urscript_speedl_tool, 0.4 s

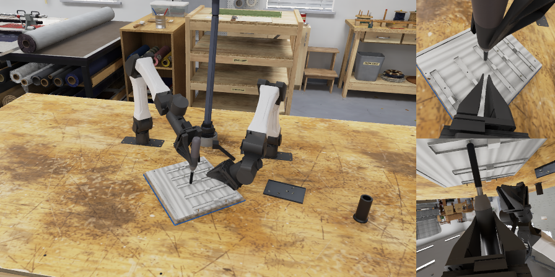R -38 661 1014, 50 47 -72, 82 0 57, 31. L 19 714 1010, -68 68 26, 34 -1 94, 9. Camera 798, 1 49 87, 100 -2 0

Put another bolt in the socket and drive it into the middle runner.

speedl(in_tool([0.014, -0.001, -0.039, -0.01, -0.34, 0.01]), a=5) # right
rq_move(165) # right
speedl(in_tool([0.000, 0.000, 0.000, 0.00, 0.00, 0.00]), a=5) # left
rq_move(226) # left
